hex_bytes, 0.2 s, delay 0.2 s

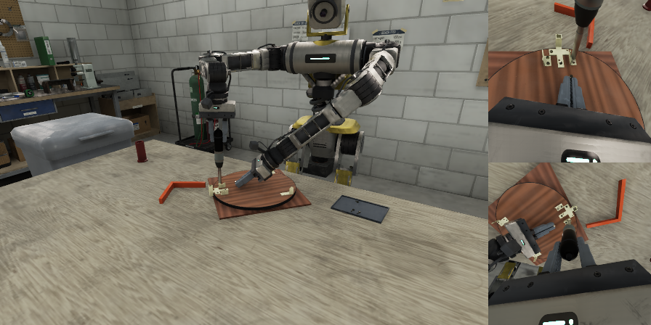R -95 279 921, -4 100 4, -100 -4 5, 30. L -33 447 922, -79 62 3, 5 1 100, 2. Base. Camera 481, -1 37 93, 100 4 0

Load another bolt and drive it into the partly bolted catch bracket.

7E88047FF7F382C7F6FF8800800800800800800FFF800800800
